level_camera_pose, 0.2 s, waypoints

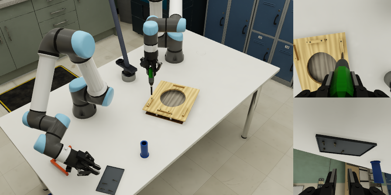R -276 1112 785, 78 62 -7, 6 4 100, 20. L -1 937 1320, -1 100 -2, -85 0 52, 30. Camera 1202, -2 65 76, 100 3 0
R431778446578562493506504600020 L500734580499600498415500552030

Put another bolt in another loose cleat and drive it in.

R430781442580558489513501599020 L500734580500600499415501552018
